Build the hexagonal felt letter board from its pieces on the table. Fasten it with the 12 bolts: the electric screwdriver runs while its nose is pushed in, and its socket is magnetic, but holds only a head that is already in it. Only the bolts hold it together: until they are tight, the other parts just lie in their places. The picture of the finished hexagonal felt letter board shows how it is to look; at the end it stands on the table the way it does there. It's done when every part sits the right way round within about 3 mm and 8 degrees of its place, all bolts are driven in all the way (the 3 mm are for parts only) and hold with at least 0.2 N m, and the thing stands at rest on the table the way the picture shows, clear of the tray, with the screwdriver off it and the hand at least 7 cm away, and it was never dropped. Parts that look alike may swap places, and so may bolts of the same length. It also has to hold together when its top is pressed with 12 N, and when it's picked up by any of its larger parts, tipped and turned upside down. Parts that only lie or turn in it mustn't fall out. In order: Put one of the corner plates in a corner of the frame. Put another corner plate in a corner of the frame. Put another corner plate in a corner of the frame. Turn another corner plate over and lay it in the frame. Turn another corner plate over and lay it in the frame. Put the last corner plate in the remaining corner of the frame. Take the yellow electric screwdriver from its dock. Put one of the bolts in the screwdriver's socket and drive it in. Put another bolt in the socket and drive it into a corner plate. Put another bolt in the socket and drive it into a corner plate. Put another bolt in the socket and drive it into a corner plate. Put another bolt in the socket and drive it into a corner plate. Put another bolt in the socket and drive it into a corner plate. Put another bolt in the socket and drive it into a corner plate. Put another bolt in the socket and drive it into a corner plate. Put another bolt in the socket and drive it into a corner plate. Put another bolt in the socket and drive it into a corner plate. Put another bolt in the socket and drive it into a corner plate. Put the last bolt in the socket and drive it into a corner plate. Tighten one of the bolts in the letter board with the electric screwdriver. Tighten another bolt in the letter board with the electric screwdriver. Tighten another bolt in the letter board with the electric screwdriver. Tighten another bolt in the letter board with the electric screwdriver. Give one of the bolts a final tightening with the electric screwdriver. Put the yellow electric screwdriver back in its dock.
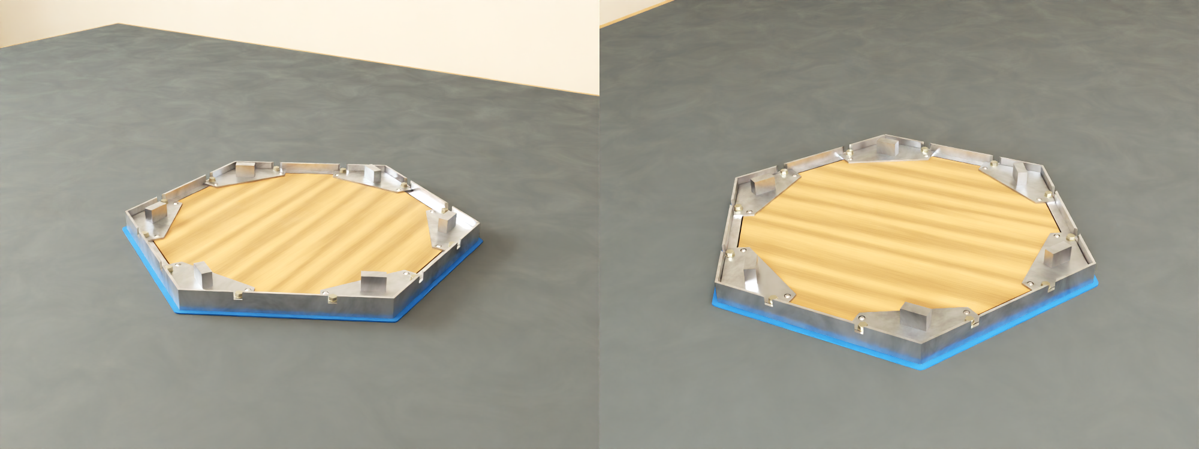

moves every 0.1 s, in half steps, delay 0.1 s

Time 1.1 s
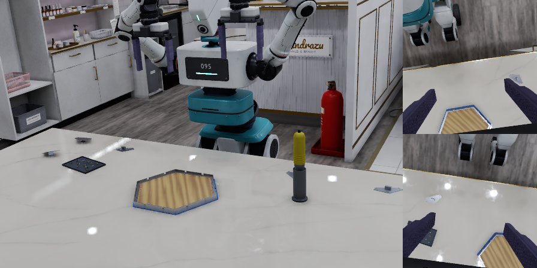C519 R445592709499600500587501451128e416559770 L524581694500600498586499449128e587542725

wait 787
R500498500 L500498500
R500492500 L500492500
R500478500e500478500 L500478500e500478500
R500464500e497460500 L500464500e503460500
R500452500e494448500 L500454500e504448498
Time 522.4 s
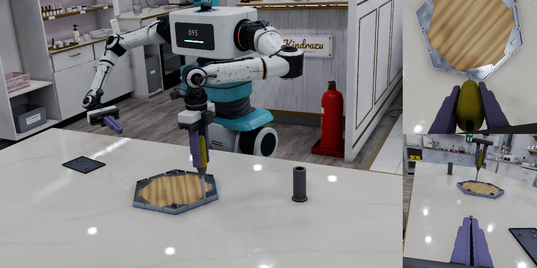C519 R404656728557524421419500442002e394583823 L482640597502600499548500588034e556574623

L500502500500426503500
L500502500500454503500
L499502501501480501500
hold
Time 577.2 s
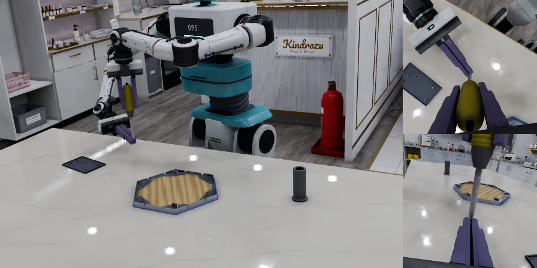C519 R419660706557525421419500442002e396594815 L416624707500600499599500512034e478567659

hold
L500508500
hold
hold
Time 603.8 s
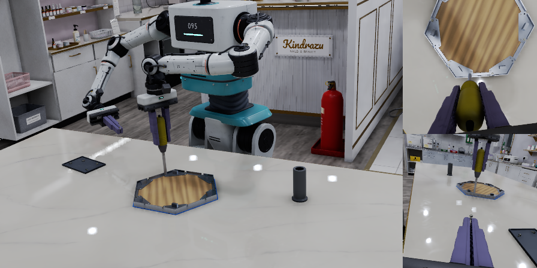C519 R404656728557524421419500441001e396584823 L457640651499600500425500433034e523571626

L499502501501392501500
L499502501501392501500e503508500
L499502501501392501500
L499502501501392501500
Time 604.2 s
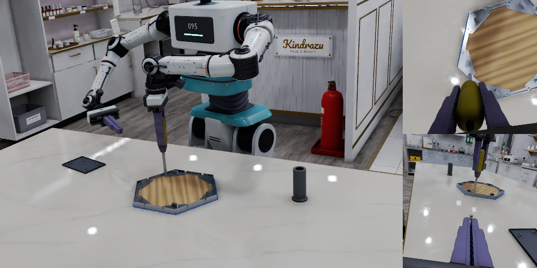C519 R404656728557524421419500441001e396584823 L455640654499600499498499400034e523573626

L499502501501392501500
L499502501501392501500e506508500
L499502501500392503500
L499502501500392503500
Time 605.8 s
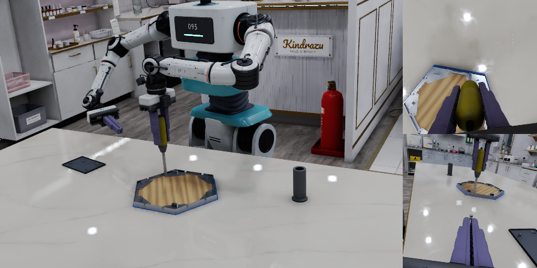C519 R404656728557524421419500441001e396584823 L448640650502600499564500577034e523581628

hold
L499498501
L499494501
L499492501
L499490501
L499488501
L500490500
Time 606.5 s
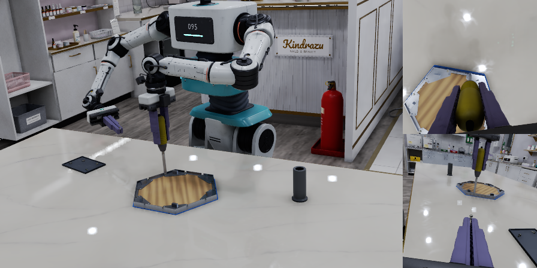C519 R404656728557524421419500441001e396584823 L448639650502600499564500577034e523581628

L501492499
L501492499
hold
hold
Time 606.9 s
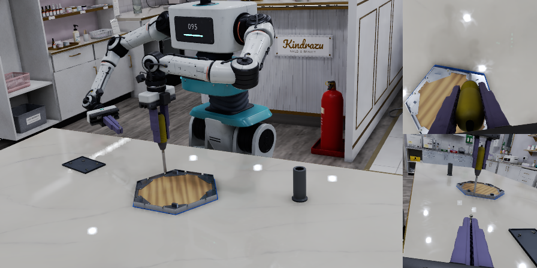C519 R404656728557524421419500441001e396584823 L448638650501600499564500577034e523580628

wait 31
R501500499 L499496501
R504502496 L499488501500502500500
R509502490 L497476503500506500500
R512502484 L491462516500512500500
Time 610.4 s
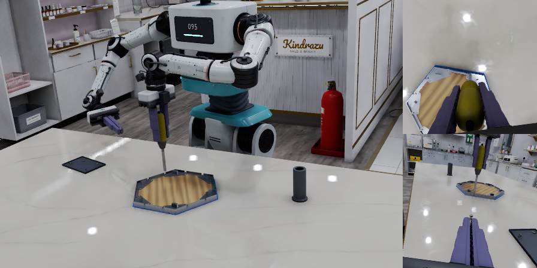C519 R405656727557524421419500441001e396584823 L448637650501600499565500576034e523580628

R515504481 L480456533500516500500
R517504475 L468460552500522500500
R523504469 L459466565500528500500
R525504464 L456470574500530500500e430480528
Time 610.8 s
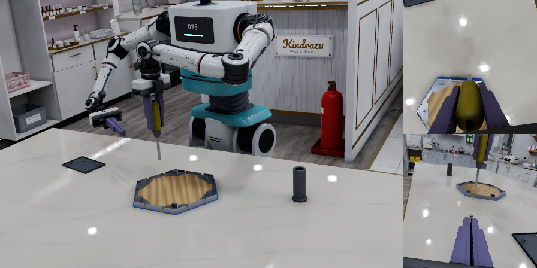C519 R408657722557523421419501441001e396586822 L443628660501600499575500566034e516577629

R527506462 L452472576500530500500
R528504463 L451476577500532500500e431474537
R527504465 L451478577500534500500e435460538
R526502469 L452478576500532503500
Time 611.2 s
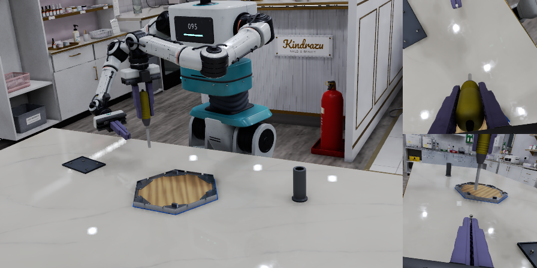C519 R414658714557524421419500441001e396589819 L432623677502600498589499546034e500572637

R523502472500502503500 L454478577500530503500
R519504477 L452478578501530501500
R515504481500500500500 L452480576500528500500e444478558
R511502485e497508492 L457494564499522501500
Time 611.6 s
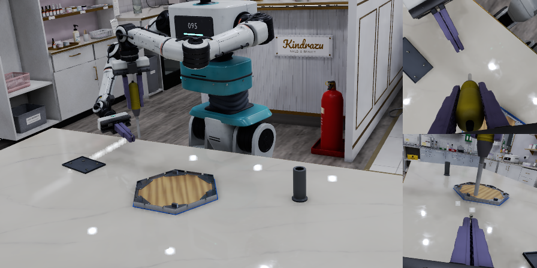C519 R419659708556524421419500442001e396591816 L422618695501600499597499524034e487567648

R507500490 L467504551500516503500
L479504532501510501500
L489508517501506501500
R500500500
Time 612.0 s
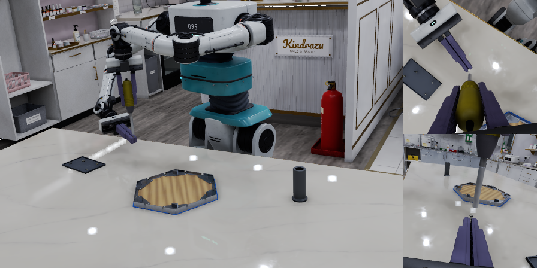C519 R420659706557524421419500442001e396592815 L416619705501600498599500513034e479564658

hold
hold
R500500500
hold
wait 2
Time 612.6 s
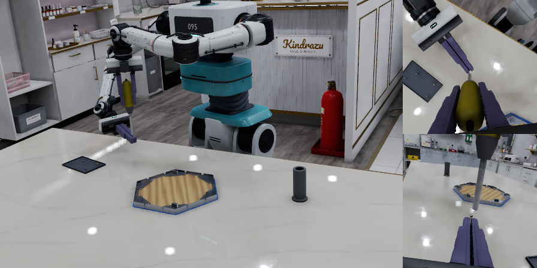C519 R420659706556524421419500442001e396593815 L416620706500600498599500512034e479564658

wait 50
L500500503
L502504507
L502506510
L502506510
L502508504
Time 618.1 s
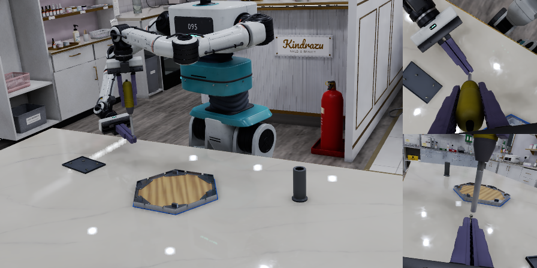C519 R420659706556524421419500442001e396593815 L416621707500600498599500513034e478565659

L500510500
L499510499
L500510500
L500510500
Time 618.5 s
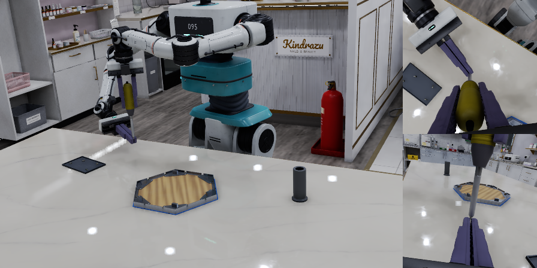C519 R420660706556525421419500442001e396593815 L416623708500600499599500512034e478566659

L500508500
L500508500
hold
L503508500
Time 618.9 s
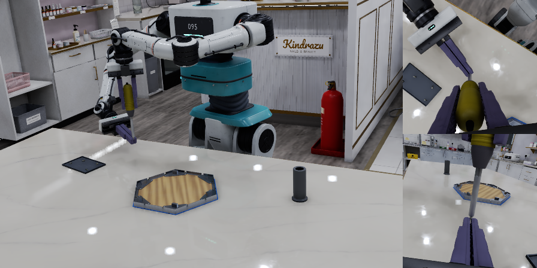C519 R420660706556525421419500442001e396592815 L416624708500600499599500513034e478567659

hold
L501500501
L500494500
L501494501
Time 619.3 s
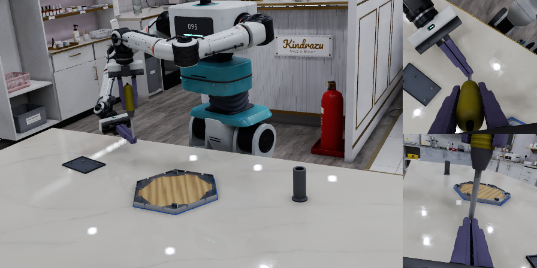C519 R420660706556525421419500442001e396592815 L416624708500600498599500513034e478567659

L501494501
hold
hold
hold
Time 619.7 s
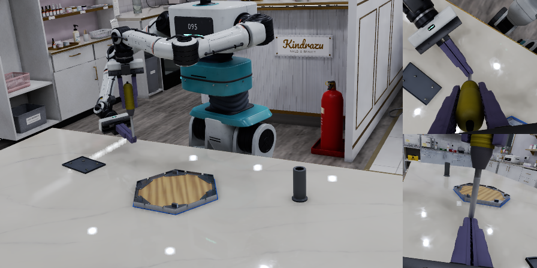C519 R420659706557524421419500442001e396592815 L416623708500600498599501513034e478566659

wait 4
L500496500
hold
R500502500500500500514
R500502500500500500508
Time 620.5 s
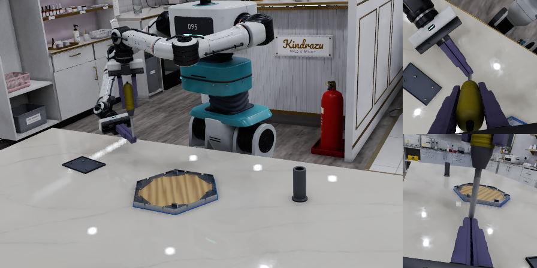C519 R420659706557524421419500442001e396593815 L416623708500600498599500513034e478566659

hold
hold
hold
hold
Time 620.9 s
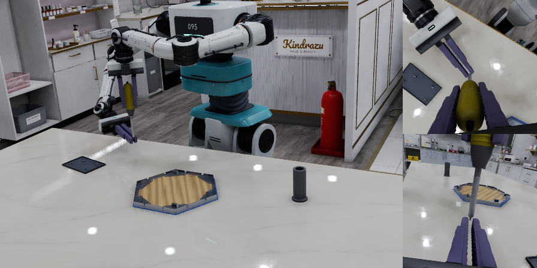C519 R420659706557524421419500442008e396593815 L416623708500600498599500512034e478566659

hold
hold
hold
hold
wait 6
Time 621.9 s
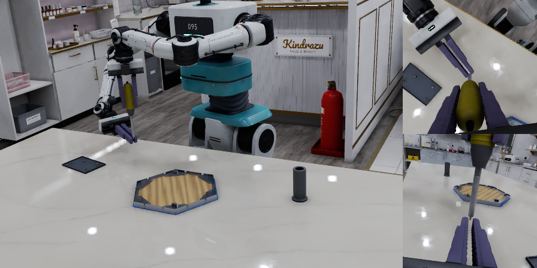C519 R420659706557524421419500442008e396593815 L416623708500600498599500512034e478566659

hold
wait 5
R495500506 L500490500
R489502515 L500482497499498499500
R481506526503500508500 L502476483499492499500
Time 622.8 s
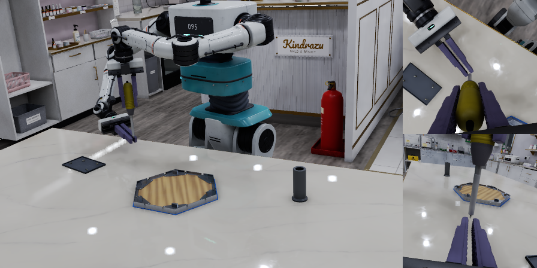C519 R419659707557524421419500442008e396593815 L416622708500600498599500513034e478566659

R473506535506498517500 L504474466500488500500
R464498530511494529500 L509486440501486501500
R460492517516490539500 L512504419500482500500
R452496499519486544500 L513514409501478499500
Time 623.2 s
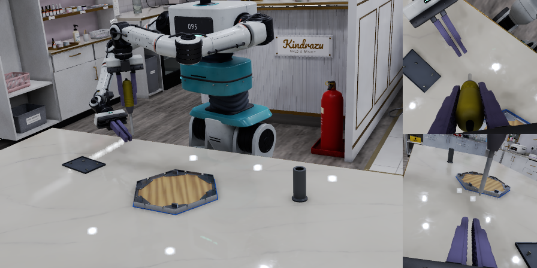C519 R412660714554538425421490439008e395586819 L417618697500600498598500522034e481564655

R446506485520484546500 L515514410501478499500
R442510477520484546500 L515512410499478499500
R444512478520482543500 L516510412497476500500
R444514481522480542500 L516512412499474501500e541500464
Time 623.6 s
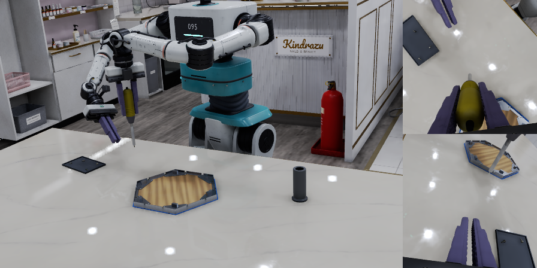C519 R400660711544565438435476428008e391579816 L420622677501600499592499538034e490567645

R445514483524478541500 L513512412500474500500
R444514481526476540500 L512514413500476500500
R441516484526476540500 L510514415500476500500
R440512483527474538500 L512512413499476499500
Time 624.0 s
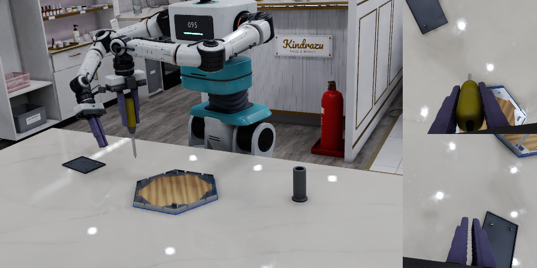C519 R387663707530586459457474414008e385575803 L423625657501600499583500555034e498568638

R438508481528474534500 L516512412499478499500
R438510481530472533500 L516514412499478501500
R440514483530472533500 L515516413499478501500
R448520485527476527500 L511524429500482500500
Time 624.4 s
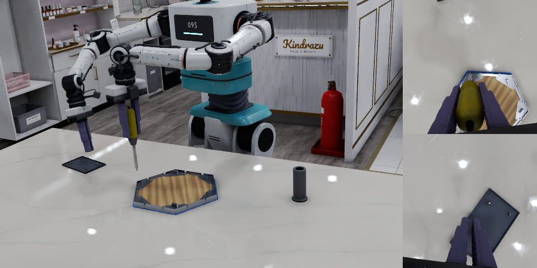C519 R373665703513598484481486403008e383573785 L426628636501600499572500569034e504569634

R460526490522480520500 L509534449500486500500
R473524494516486512500 L506532470497492500500
R486516495510492509500 L504522484497496500500e503504497
R494508497e501498482 L500510494500498500500
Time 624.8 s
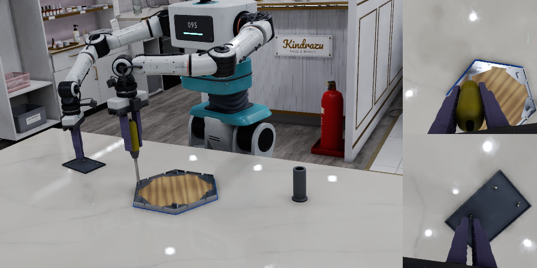C519 R365669700501600500496500400008e384574769 L428635626502600499566500575034e506572633

R499502499501498501500
R500500500
L500496503
hold
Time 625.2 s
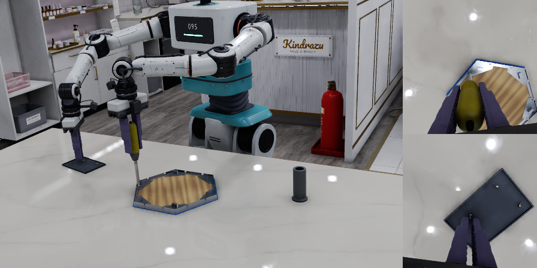C519 R364670700500600501497501400008e385573766 L428636625502600499565500576034e506572633

hold
hold
hold
hold
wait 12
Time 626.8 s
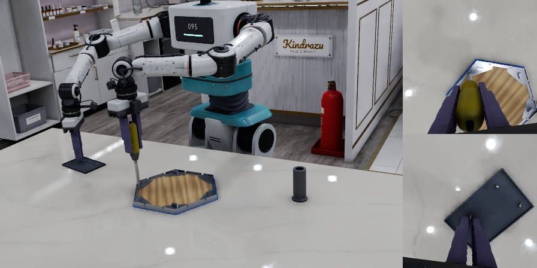C519 R364670700500600501497501400008e385573766 L428636626502600499565499576034e506572633

hold
hold
hold
hold
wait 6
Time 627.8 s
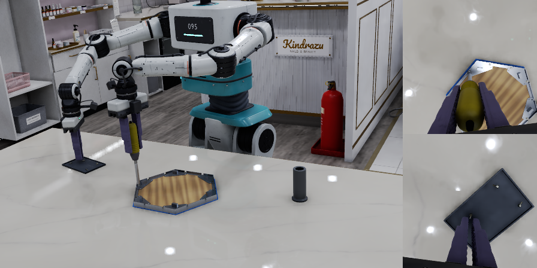C519 R364670700500600501497501400008e385573766 L428636626502600499565499576034e506572633

hold
hold
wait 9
R500502500500502500500 L497500503
R500506500500506500500 L492502506
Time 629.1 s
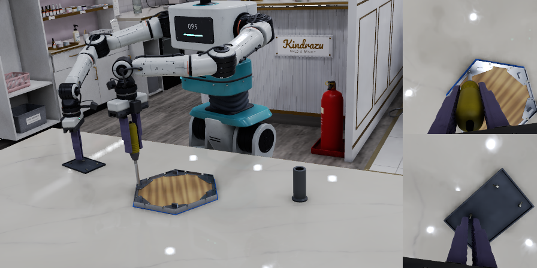C519 R364670700500600501497501400008e385573766 L428636626502600499565499576034e506572633

R501510501500506500500 L492504506
R501512501500506500500 L496504502
R501512501
R500510500500502500500 L500500500
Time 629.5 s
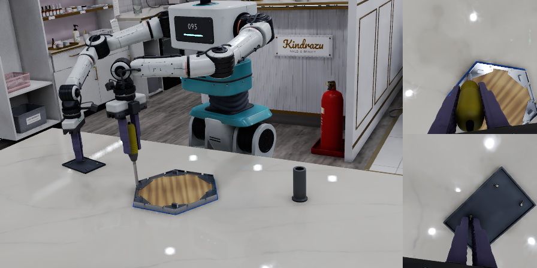C519 R364672700500600501493501400008e385574766 L426637627502600499565499576034e505572634

R499508501
L500498500
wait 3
L499498499
L499500499
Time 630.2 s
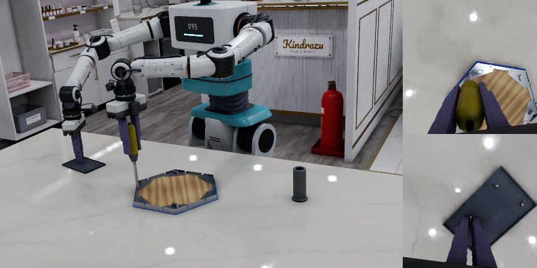C519 R364673700500600501492501400008e385575766 L426638627502600499565500576034e505572634

L499502499
L497504500
L499504501
L499502501
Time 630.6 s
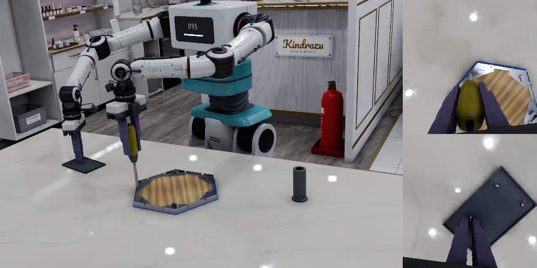C519 R364673700500600501492501400008e385575766 L426638626502600499565499576034e505573634

L500504500
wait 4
L500502500
L500498500
hold
hold
L500498497
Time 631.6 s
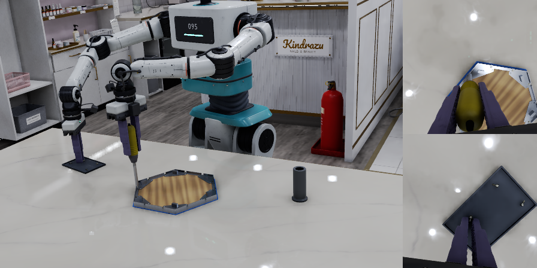C519 R364673700500600501492501400008e385575766 L426638626502600499565500576034e505573634

L500500497
L500502500
L499502501
L499502501
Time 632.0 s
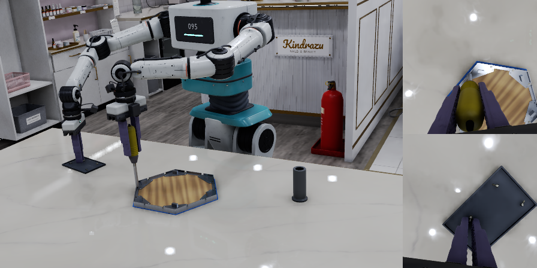C519 R364673700500600501492501400008e385575766 L426639626502600499565499576034e505573634

hold
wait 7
R500504500500500500492
L500502500
L500504500
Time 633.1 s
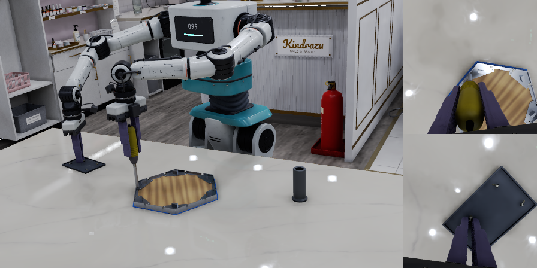C519 R364673700500600501492501400008e385575766 L426639626502600499565500576034e505573634

L500506500
L499506501
hold
L499506501
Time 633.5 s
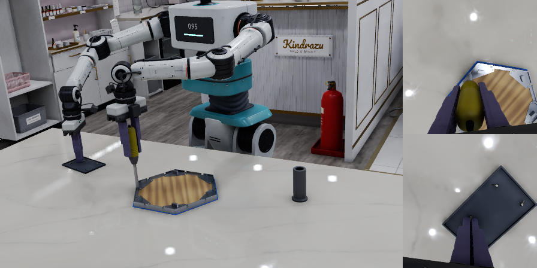C519 R364673700500600501492501400002e385575766 L426640626502600499565500576034e505573634

hold
L500508500
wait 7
R500500503 L499506501501498501500
R501492501 L499506501501496501500
